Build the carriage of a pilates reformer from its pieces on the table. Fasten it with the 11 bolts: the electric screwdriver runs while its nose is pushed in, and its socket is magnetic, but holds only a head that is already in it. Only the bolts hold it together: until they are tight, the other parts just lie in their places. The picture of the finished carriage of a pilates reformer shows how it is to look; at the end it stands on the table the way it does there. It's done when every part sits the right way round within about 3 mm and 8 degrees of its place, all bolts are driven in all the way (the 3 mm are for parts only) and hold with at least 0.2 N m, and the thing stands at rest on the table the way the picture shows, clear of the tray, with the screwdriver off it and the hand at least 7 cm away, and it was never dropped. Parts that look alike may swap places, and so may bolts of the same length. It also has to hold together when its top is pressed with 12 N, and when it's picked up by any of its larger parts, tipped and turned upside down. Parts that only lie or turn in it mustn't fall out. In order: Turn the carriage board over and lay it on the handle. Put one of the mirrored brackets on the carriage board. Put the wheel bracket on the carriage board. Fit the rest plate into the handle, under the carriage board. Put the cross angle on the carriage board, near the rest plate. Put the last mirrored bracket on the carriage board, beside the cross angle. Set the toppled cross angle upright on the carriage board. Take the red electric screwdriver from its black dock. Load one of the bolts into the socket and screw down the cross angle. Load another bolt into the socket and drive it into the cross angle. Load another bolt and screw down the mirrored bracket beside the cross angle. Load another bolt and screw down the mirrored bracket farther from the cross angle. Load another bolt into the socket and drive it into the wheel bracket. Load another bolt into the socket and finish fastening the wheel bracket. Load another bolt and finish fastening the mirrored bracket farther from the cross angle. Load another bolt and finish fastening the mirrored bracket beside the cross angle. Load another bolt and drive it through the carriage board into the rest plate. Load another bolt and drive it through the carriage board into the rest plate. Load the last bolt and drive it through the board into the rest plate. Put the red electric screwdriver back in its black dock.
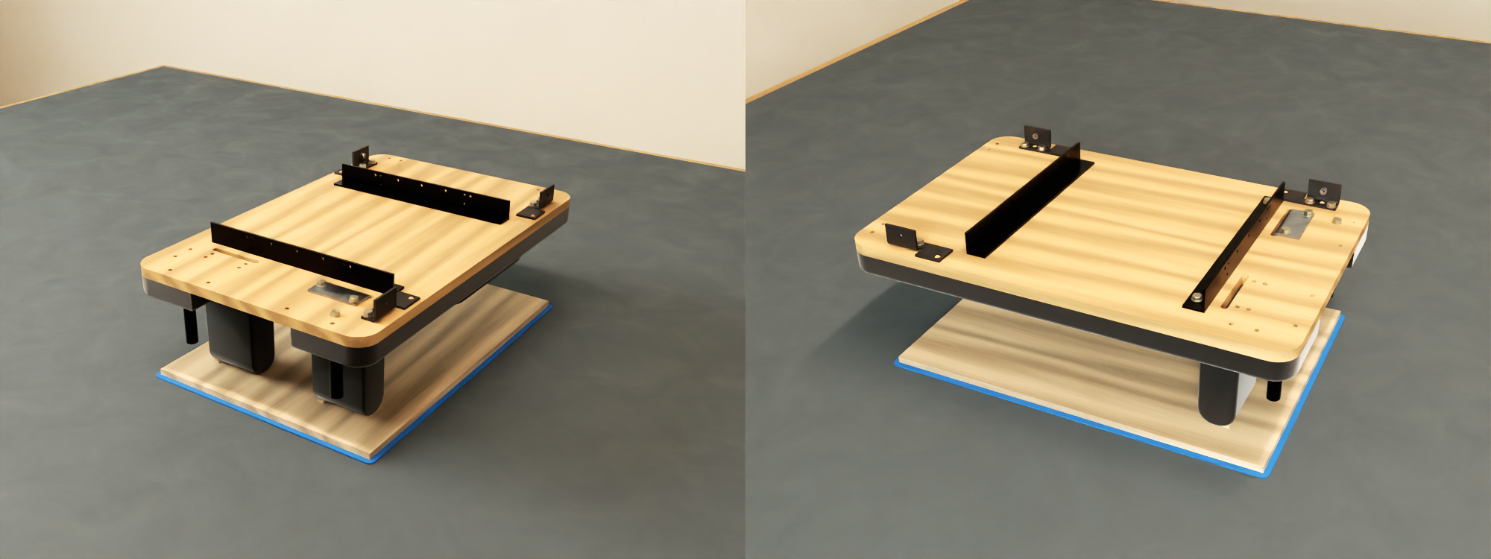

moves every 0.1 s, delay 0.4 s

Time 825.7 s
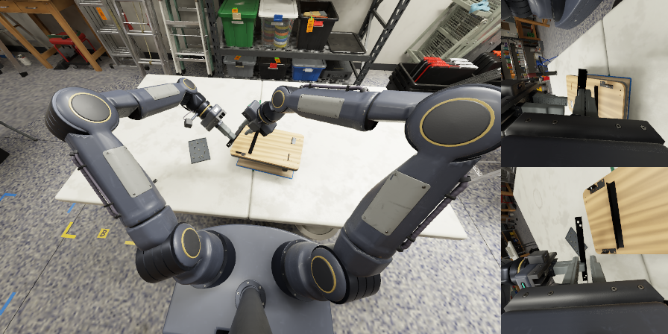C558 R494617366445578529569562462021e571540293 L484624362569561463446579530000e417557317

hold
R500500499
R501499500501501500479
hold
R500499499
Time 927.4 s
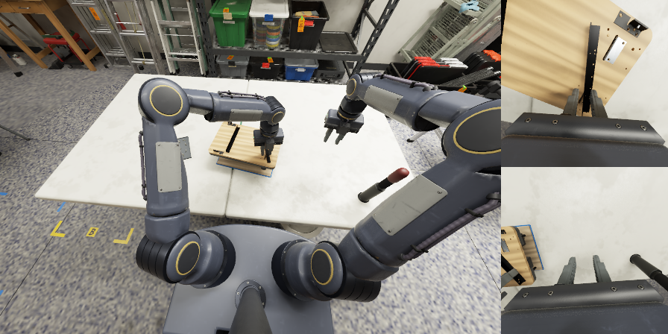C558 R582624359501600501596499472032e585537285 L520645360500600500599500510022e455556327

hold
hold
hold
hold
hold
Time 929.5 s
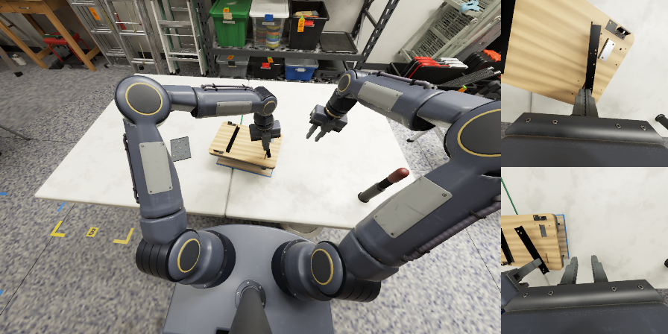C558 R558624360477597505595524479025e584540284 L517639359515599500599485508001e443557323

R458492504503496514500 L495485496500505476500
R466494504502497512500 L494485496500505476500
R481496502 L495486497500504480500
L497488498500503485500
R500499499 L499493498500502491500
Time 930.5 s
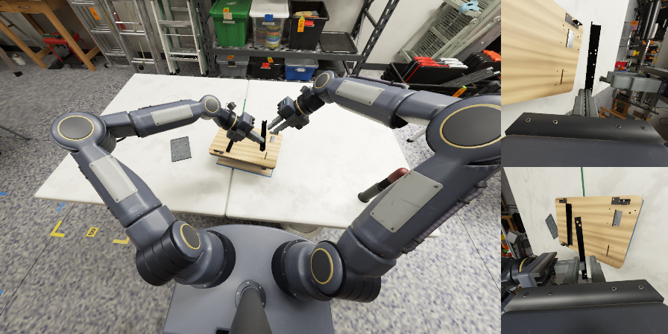C558 R521617364439579506578562491020e584545291 L513625356578562493562421494001e404575317

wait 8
R500501499
R496505499
R492510499
R489513499
R489514500501499500500
R490512499
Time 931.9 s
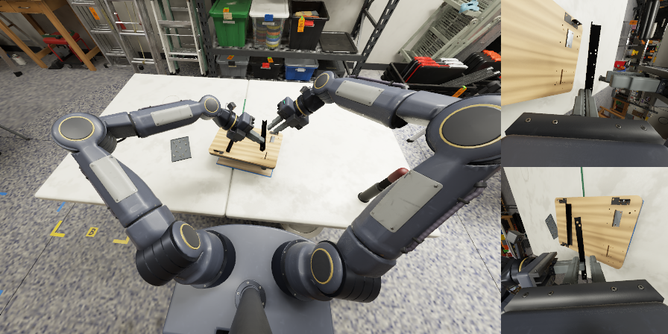C558 R521618364439579506578562491020e584545292 L513625356578562492561421494001e404575317

R493508499
hold
hold
R500499499
R500499499500500500480
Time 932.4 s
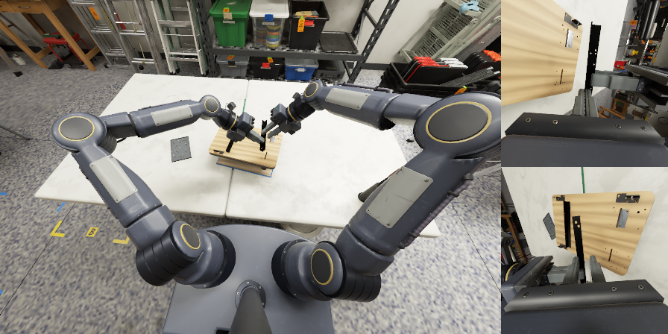C558 R515624364439579506578562492020e583547295 L513625356578562492561421494001e404575317

hold
hold
hold
hold
hold
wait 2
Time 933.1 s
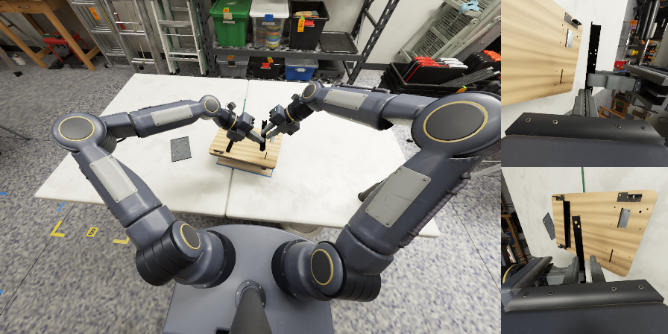C558 R515625364439579506578562492020e583547296 L513625356578562492561421494001e404575317

hold
hold
hold
hold
L500499499500500500520
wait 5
L498498499
L492493500
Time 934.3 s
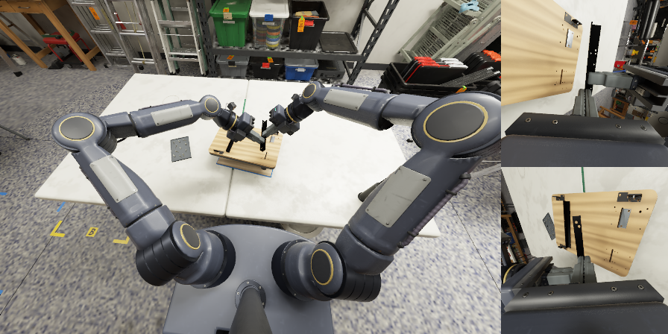C558 R515625364439579506578562492000e583547296 L513625356578562492561421494004e404575317

R500500499 L485487501
R500502499500501498500 L478482501
R501505500499502494500 L476480501
R503509502498503488500 L476480501
R504514504497505483500 L478482501
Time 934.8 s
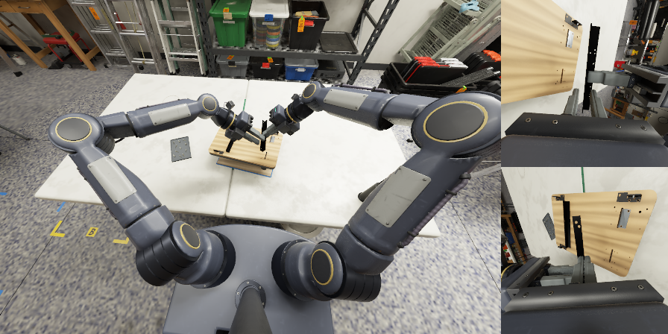C558 R515625364439579506578562492000e583547296 L511623356578562492561421494021e403575316

R504518505496506479500 L488489499
R505521506495507476500
R507520507495507475500
R507519506496506477500e464508516
R506519504497505480500
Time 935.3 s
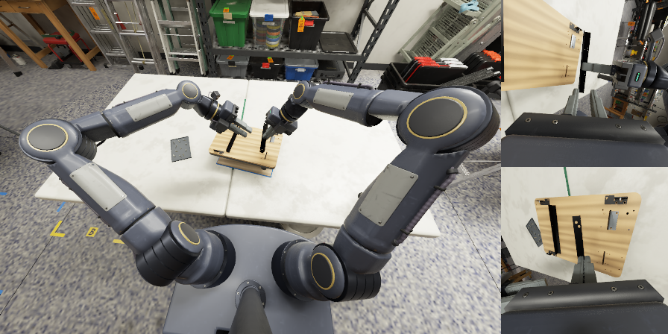C559 R516632366455589506588545486000e576547299 L499615358578562493561421495021e397573308

R504519502498504486500
R502516501499502492500
R502512499
R502507499500500499500
hold
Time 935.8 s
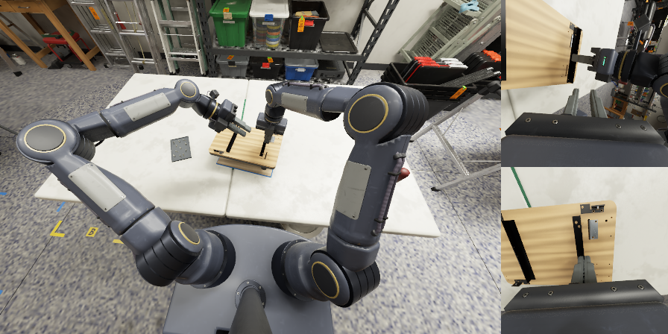C558 R516643367494600501596506472000e554550303 L496615356578562491561421494021e393573307

hold
hold
hold
hold
hold
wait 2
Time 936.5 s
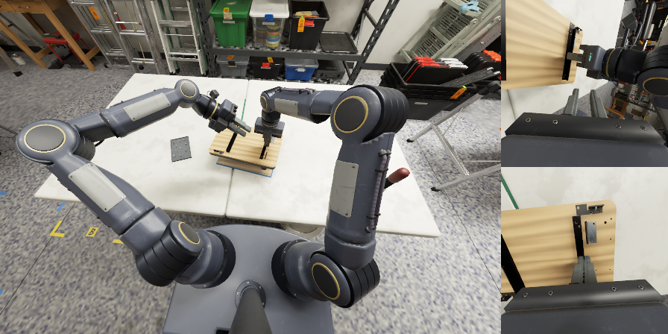C558 R517648367499600500596501471000e549552306 L496615356578562491561421494021e393573307

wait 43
R500500499
R500502499500500499500
R500504499
R500503499500500499500
R501502499
R501501499
R501502499
hold
hold
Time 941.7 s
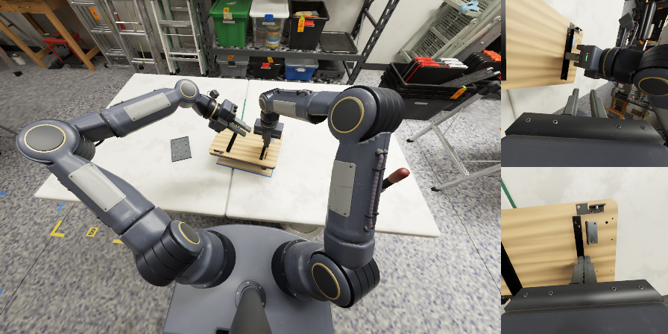C558 R516649367501600500596499471000e548553306 L496615356578562491561421494021e393573307

hold
hold
hold
hold
hold
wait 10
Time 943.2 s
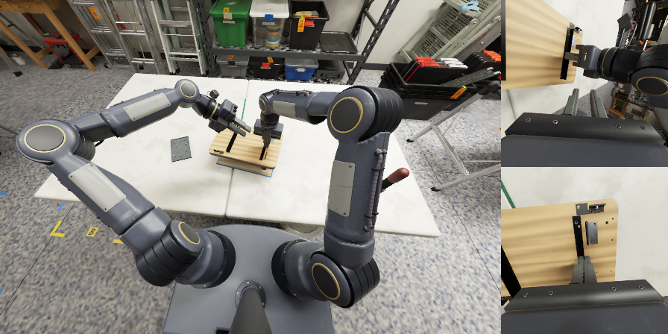C558 R517650367501600500596499471000e548553307 L496615356578562491561421494021e393573307

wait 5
R500499499500500500514
R500499499500500500510
hold
hold
hold
hold
R501499499500500500510
R502494500
R502488500500500500521
R501482499
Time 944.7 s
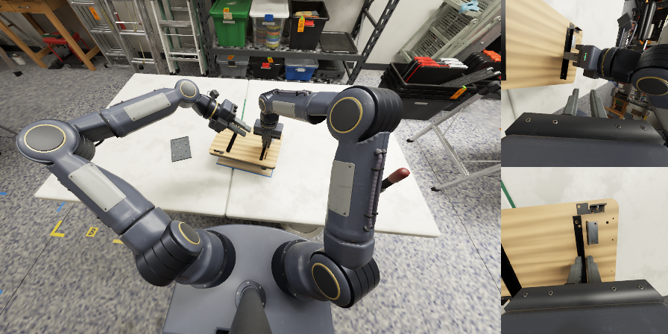C558 R516650367501600500596499471010e548553307 L496615356578562491561421494021e393573307

R500479498
R500479498
R500482498
R500490499
R500496499
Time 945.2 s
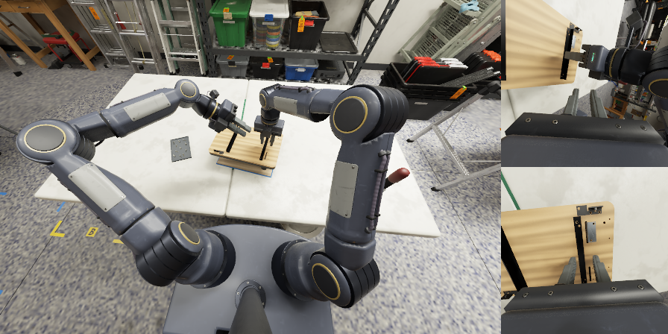C558 R517646367501600499596499471031e549552305 L496615356578562491561421494021e393573307

R501499499500500500504
hold
hold
hold
hold
R500500499501500500497
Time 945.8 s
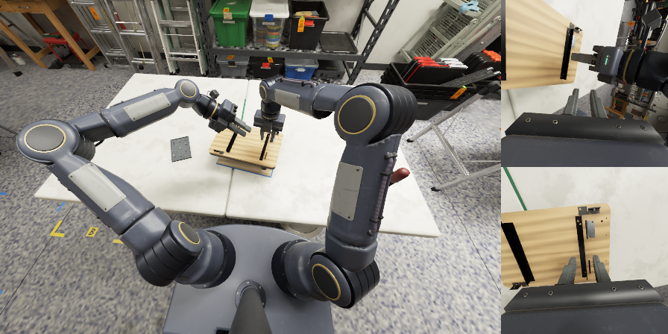C558 R516639367501600499596499471031e549550303 L496615356578562491561421494021e393573307

hold
hold
R501499499
hold
hold
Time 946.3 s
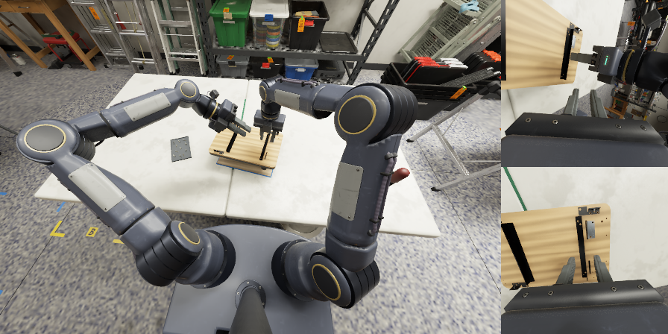C558 R516639367501600500596499471035e549550303 L496615356578562491561421494021e393573307

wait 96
R501498499 L500498499
R501493499e501495502 L500493499
R500485499e501487502 L501485499e500487501
R500477499e500479502 L501477499e500479502
R501473499e500474502 L501473499e500474502
R501468499e500469502 L501469499e500469501
R501468498e500467503 L501468499e499468502
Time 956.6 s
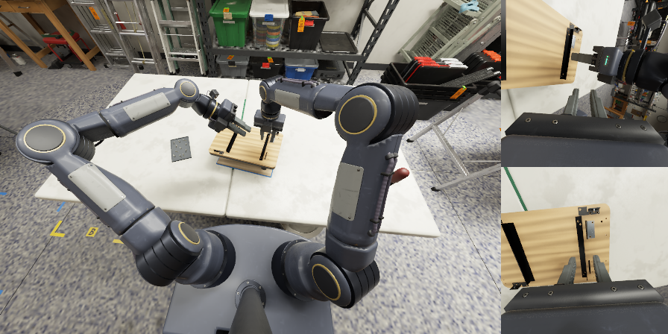C559 R520637368501600500596499473032e554548304 L499614356578562493561421495021e397572305

R500469499e500466504 L501469499e498468503
R500471500e500466506 L501471499e497470504
R501478499e500470507 L500478498e496475505
R501485499e500475507 L500484499e495482506
R501493499e500484507 Le496490506
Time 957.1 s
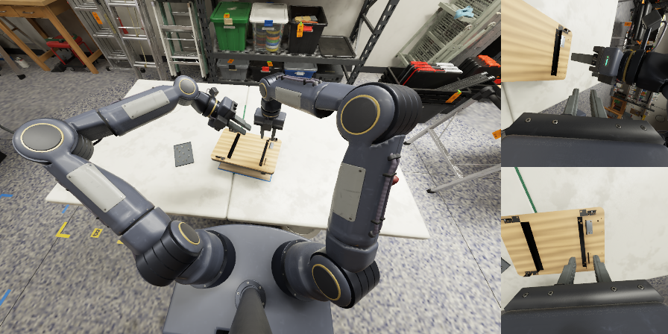C559 R518634369501600500596499471032e552546304 L498610358578562491561421494021e396569308

L501498499
hold
hold
hold
hold
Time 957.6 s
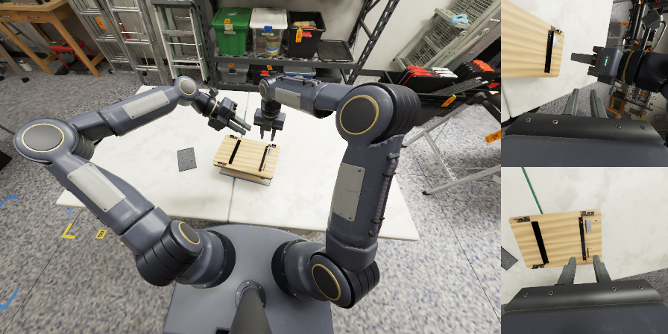C559 R517637368501600500597499475032e552548305 L497613356579562494561421496021e396571303

hold
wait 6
R503499498500500500503
R512500493500499500500
R524500488500499501505
R535497483500498501500
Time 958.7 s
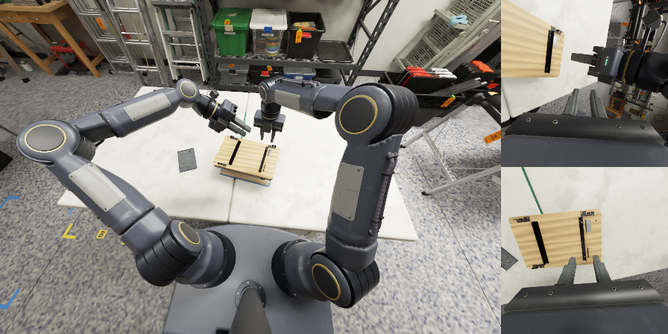C558 R520633372501600500596499473032e555544308 L500610360578562493561421495021e399568308

R542496480500498500506
R544497478500498500500
R545499478500498500500
R547499478499498500500
R548499478499498500505
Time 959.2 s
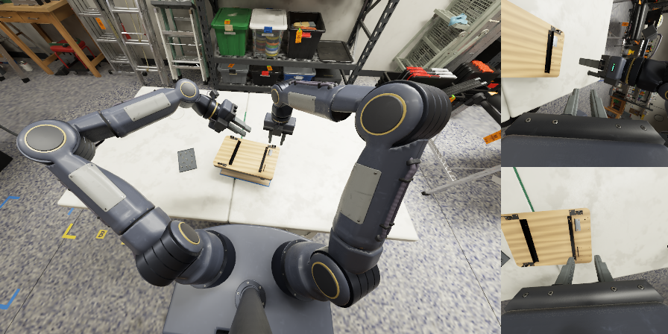C558 R531633367500600500597500476041e561541304 L500610360578562493561421495021e399568308

R547498478500498500500
R547498478500498500503
R546498478500498500500
R545498478500498500500
R542498476500498500500
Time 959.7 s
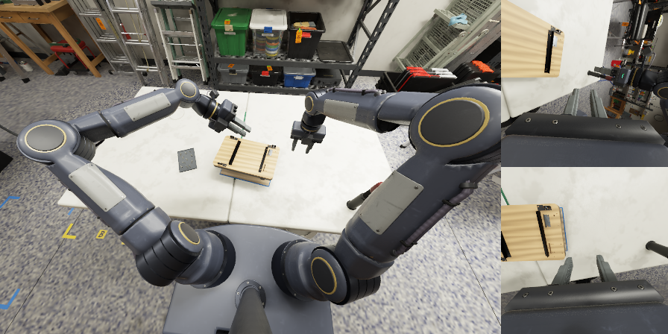C559 R550639352500600500597500477046e570541287 L497616355578562492561421494021e394574305

R541499474500497500505
R543500474
R544500476499498500503
R545499477499498500500
R546498477500498499500
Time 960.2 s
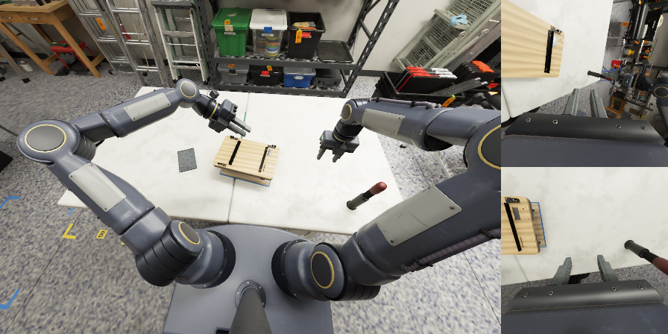C559 R576638339499600501598501482054e579538273 L497616355578562492561421494021e394574306

R544498478500498499500
R543499478500498500505
R543498479500498500500
R541498480500498500500
R535499482500498500500
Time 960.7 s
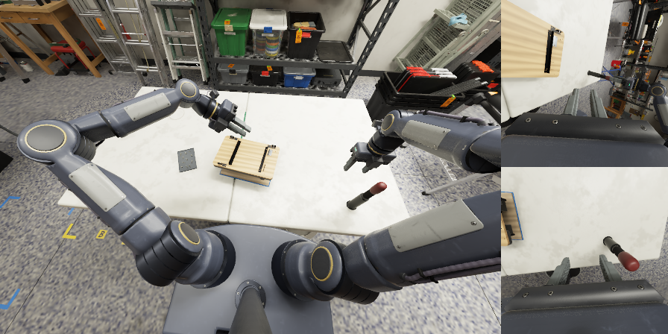C558 R595638325500600501599500486057e579537261 L492616354578562492561421494021e390574304

R528499484
R514499491
R504499496
hold
hold
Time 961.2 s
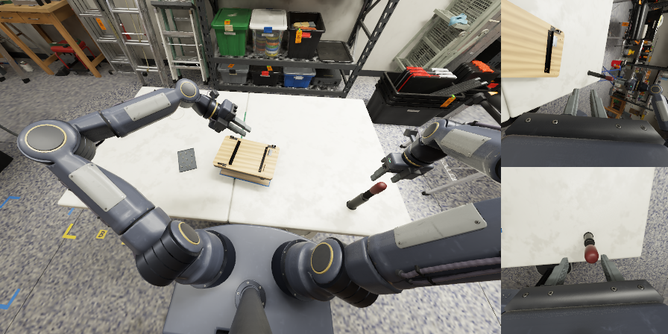C558 R616637315499600501599501490062e582537258 L492616354578562492561421494021e390574304

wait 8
R500501499
R500507499
R500514499
R500521498
R500525498
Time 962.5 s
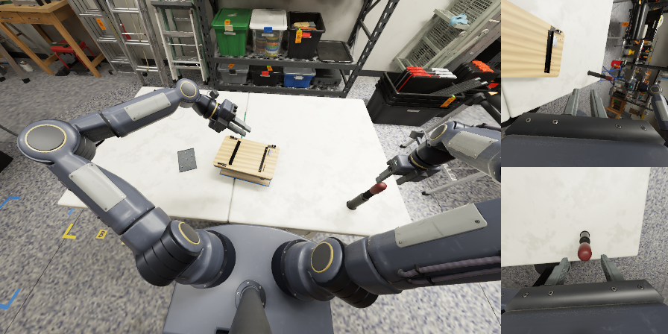C558 R619637314500600501599501490062e582537258 L492616354578562492561421494021e390574304

R500528498
R500529498
R499528497
R499525497
R499520497
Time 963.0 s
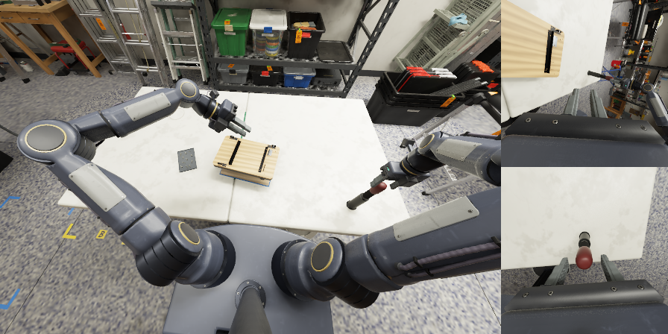C558 R619647314500600500599501489062e584539262 L492616354578562492561421494021e390574304

R500516497
R500511499
R500508500
hold
hold
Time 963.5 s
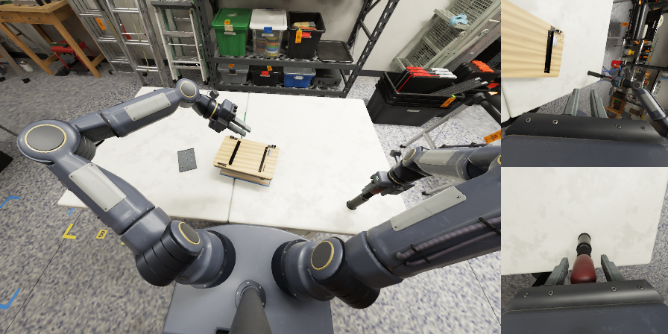C558 R619660313500600500599500490062e588543269 L492616354578562492561421494021e390574304

R500500499500500500460
R500500499500500500460
R500500499500500500460
hold
R500500499500500500460
R500500499500500500462
hold
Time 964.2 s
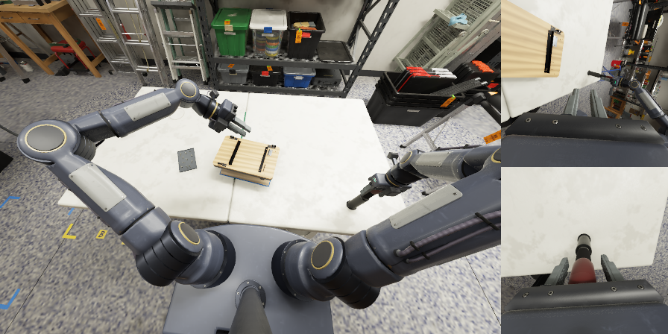C558 R619664313500600500599500489062e590545271 L492616354578562492561421494021e390574304

hold
hold
hold
hold
hold
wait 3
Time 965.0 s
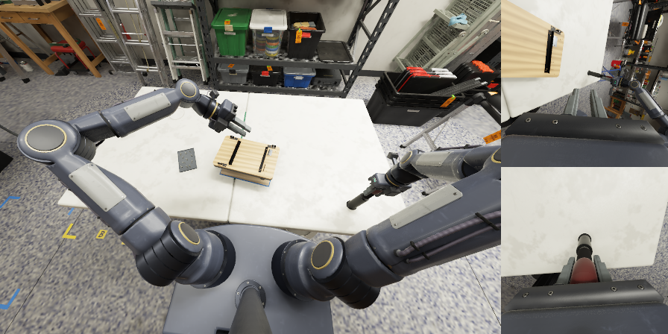C558 R619664313499600500599501489035e590545271 L492616354578562492561421494021e390574304

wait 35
R501498499
R501492499
R501482500
R500471500
R500463500
R500456500
R500454501
R500453501
R500455500
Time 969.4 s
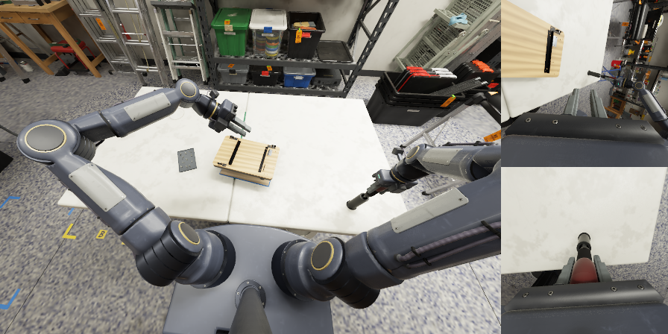C559 R623656314500600500599500490035e591543269 L496616355578562492561421494021e394574306

R500462499
R500472500
R500486500
hold
hold
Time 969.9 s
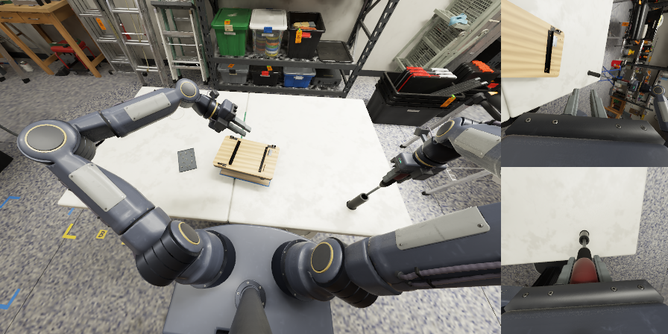C558 R619632313500600500599500490035e581537256 L492616354578562492561421494021e390574304

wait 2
B500504500
B500514500
B500526500
B500538500
R496497499500499499500 B499548501
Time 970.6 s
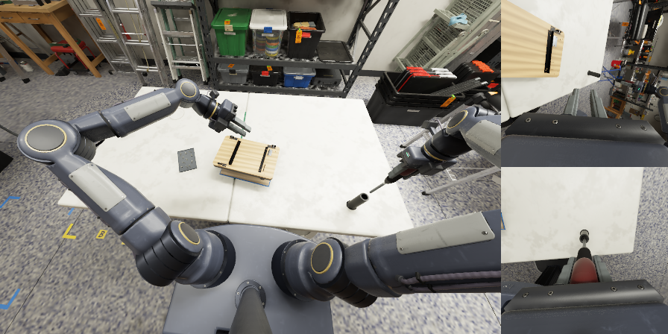C558 R619627314499600500599501490035e580536254 L492616354578562492561421494021e390574304

R498498499 B499557501
B499561500
B500564500
B499565501
B499563501
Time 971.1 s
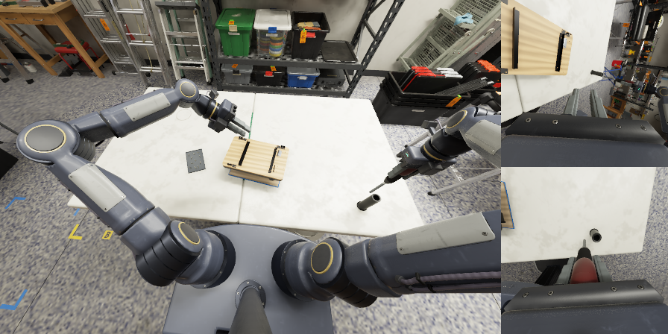C559 R622625318499600500600501490035e582534257 L495614358578562492562421494021e392572308

B499558500
B500549500
B500540501
B500529501
B500516500
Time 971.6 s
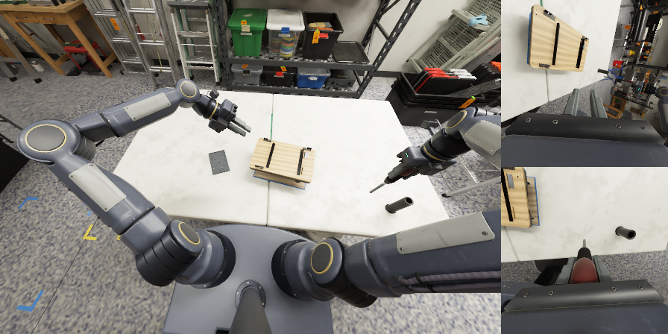C559 R622628320500600500600500491035e580537260 L495617360578562492561421495021e389575310

hold
hold
hold
hold
hold
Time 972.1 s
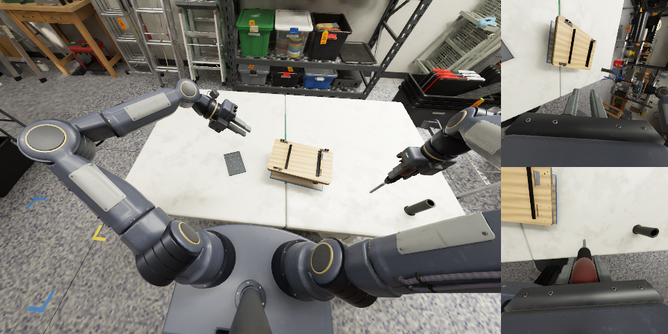C558 R623625318500600500600500490035e584534257 L496614358579561492561421494021e394572308

hold
hold
hold
hold
hold
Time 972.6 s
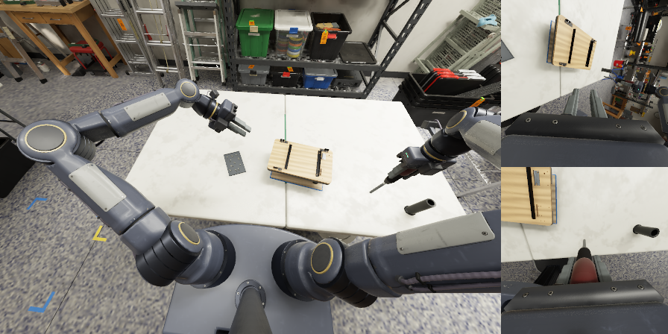C558 R623625318500600500600500490035e583534257 L496614358578562492561421494021e394572308

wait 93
R492498502 L498506503500500502500
R480499506 L497516509501500505500
R468499510 L496527515501500509500
R459499512 L496535520501499511500
R454499515 L497539522501499513500
R453500516 L496540521501499514500
R453500518 L495541520502499515500
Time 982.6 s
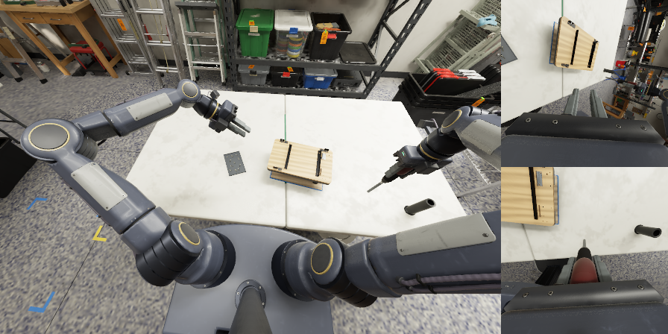C558 R619625319500600500600500490035e583534257 L496617360576564492564423494021e395573310

R452498519 L493543519502499515500
R452497519 L492545516502500515500
R453499518 L492546511502499516503
R453499517 L492547508502499516500
R453499516 L493546505502499516494
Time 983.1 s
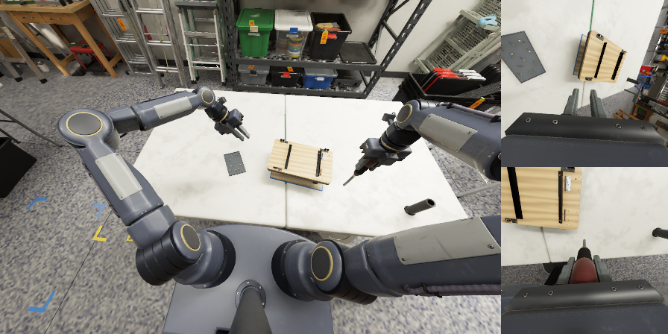C558 R598626326500600500600500490035e581533258 L494636370561579494578438494021e405575320

R452499517 L492545501502499516500
R450497518 L492545496502499517486
R451496518 L490544492501499516500
R453496517 L490542489501500515500
R455497516 L491537488502500513500
